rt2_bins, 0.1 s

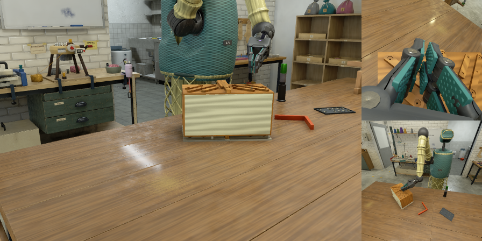R 765 -387 253, 50 -73 -45, -81 -59 5, 6. Base. Camera 1552 -1230 387, -79 54 -29, 56 83 -1

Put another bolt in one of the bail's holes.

0 127 112 128 120 123 124 254 128 128 128
